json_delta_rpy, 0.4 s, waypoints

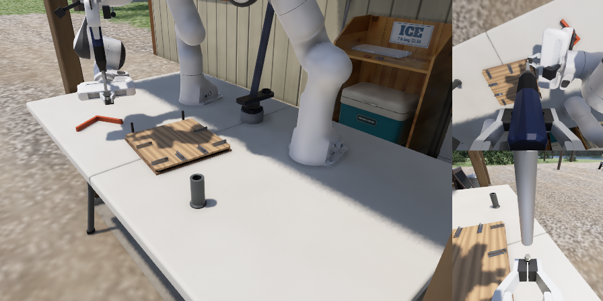R 546 -175 170, 36 90 -25, 93 -38 -1, 2. L 550 -162 398, 0 -1 -100, -35 -94 0, 33. Camera 945 966 587, -56 -67 -48, -77 64 0

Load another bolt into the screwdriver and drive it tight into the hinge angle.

{"right": {"position": {"x": 0.0, "y": 0.0, "z": 0.1}, "grip": 0.00}, "left": {"position": {"x": -0.8, "y": -1.2, "z": -9.7}, "rotation": {"roll": 0.0, "pitch": 0.0, "yaw": 12.1}, "grip": 0.00}}
